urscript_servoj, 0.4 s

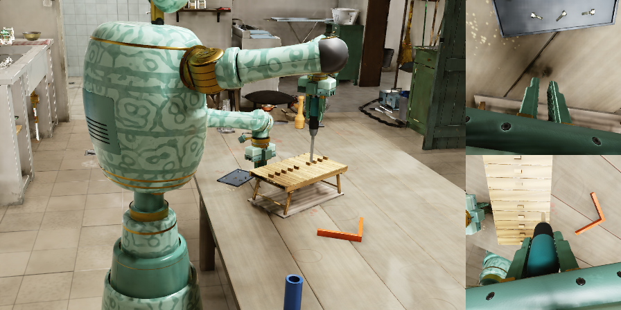R joints 115 57 -110 108 -112 101 5, 448 -292 1083, 0 -1 -100, 23 -97 1, 31. L joints 44 -10 -57 59 63 -105 -9, 440 -73 802, 0 -7 -100, 100 -9 0, 14. Torso joints 381. Base. Camera -816 -1275 1507, 64 69 -34, 74 -67 2
servoj([2.0119, 0.9907, -1.9238, 1.8893, -1.9589, 1.7638, 0.0828]) # right
rq_move(183) # right
servoj([0.7718, -0.1769, -0.9896, 1.0293, 1.0972, -1.8412, -0.1598]) # left
rq_move(223) # left
set_torso([0.381])
set_base([0.000, 0.000, 0.0000])

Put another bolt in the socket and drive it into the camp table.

servoj([2.0137, 0.9913, -1.9232, 1.8901, -1.9581, 1.7656, 0.0822]) # right
rq_move(255) # right
servoj([0.7707, -0.2054, -1.0111, 0.9337, 1.0489, -1.7379, -0.2108]) # left
rq_move(232) # left
